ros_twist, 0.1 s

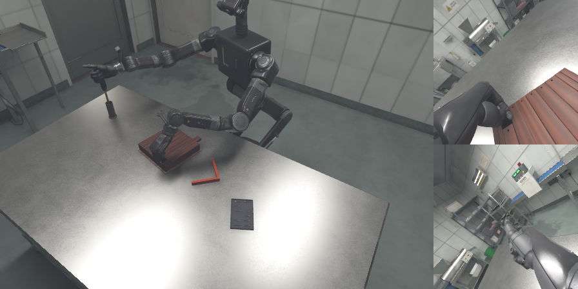R 785 -282 288, 86 50 -12, 50 -87 -4, 0, tips 54 100 78, 23 46 56, 5 35 62, -11 33 59, -29 44 69. L 682 204 60, 2 -1 -100, -99 -14 -1, 0, tips 12 -55 117, 20 -33 117, 7 -45 63, -11 -43 56, -22 -42 51. Base. Camera 1043 1159 1059, -43 -59 -68, -81 59 1

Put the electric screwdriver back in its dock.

right_twist: {linear: {x: -0.001, y: 0.003, z: -0.065}, angular: {x: 0.00, y: 0.00, z: 0.00}}
right_gripper: {position: 0.000}
right_thumb: {thumb_x: 0.000, thumb_y: 0.000, thumb_z: 0.000}
right_index: {index_x: 0.000, index_y: 0.000, index_z: 0.000}
right_middle: {middle_x: 0.000, middle_y: 0.000, middle_z: 0.000}
right_ring: {ring_x: 0.000, ring_y: 0.000, ring_z: 0.000}
right_little: {little_x: 0.000, little_y: 0.000, little_z: 0.000}
left_twist: {linear: {x: 0.000, y: 0.000, z: 0.000}, angular: {x: 0.00, y: 0.00, z: 0.00}}
left_gripper: {position: 0.001}
left_thumb: {thumb_x: 0.000, thumb_y: 0.000, thumb_z: 0.000}
left_index: {index_x: 0.000, index_y: 0.000, index_z: 0.000}
left_middle: {middle_x: 0.000, middle_y: 0.000, middle_z: 0.000}
left_ring: {ring_x: 0.000, ring_y: 0.000, ring_z: 0.000}
left_little: {little_x: 0.000, little_y: 0.000, little_z: 0.000}
cmd_vel: {linear: {x: 0.000, y: 0.000}, angular: {z: 0.00}}
